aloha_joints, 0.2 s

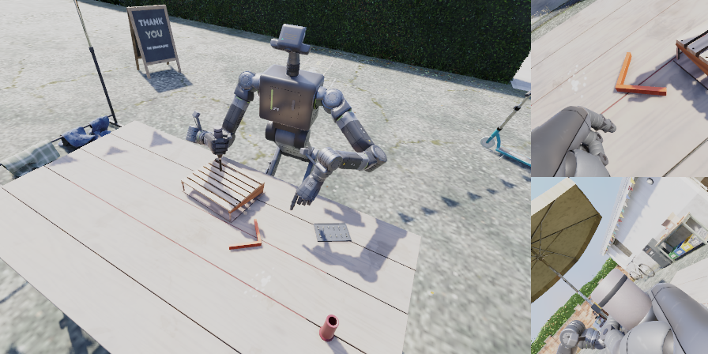R joints 28 13 0 101 103 -70 29, 455 -72 316, -39 92 7, 91 37 17, 0, tips 35 62 105, 20 35 73, 5 36 74, -9 31 71, -21 30 70. L joints 46 51 -33 105 68 -84 25, 473 252 142, -26 -16 -95, -94 26 21, 71, tips 15 12 123, 16 -106 124, 6 -43 74, -10 -40 66, -21 -39 60. Torso joints 272. Base. Camera 1292 431 948, -70 -29 -65, -42 90 5
[0.800, 0.899, -0.577, 1.840, 1.178, -1.468, 0.442, 0.74, 0.015, 0.012, 0.123, 0.016, -0.106, 0.124, 0.006, -0.043, 0.074, -0.010, -0.040, 0.066, -0.021, -0.039, 0.060, 0.491, 0.232, -0.002, 1.763, 1.795, -1.226, 0.504, 0.00, 0.035, 0.062, 0.105, 0.020, 0.035, 0.073, 0.005, 0.036, 0.074, -0.009, 0.031, 0.071, -0.021, 0.030, 0.070, 0.272, 0.000, 0.000, 0.000]

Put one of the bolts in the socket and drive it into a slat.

[0.780, 0.928, -0.565, 1.861, 1.160, -1.457, 0.472, 0.53, 0.015, -0.003, 0.124, 0.016, -0.089, 0.124, 0.006, -0.043, 0.073, -0.010, -0.040, 0.066, -0.021, -0.039, 0.060, 0.500, 0.211, -0.022, 1.750, 1.790, -1.211, 0.505, 0.00, 0.033, 0.074, 0.097, 0.021, 0.045, 0.053, 0.004, 0.041, 0.051, -0.009, 0.041, 0.047, -0.022, 0.038, 0.045, 0.272, 0.000, 0.000, 0.000]
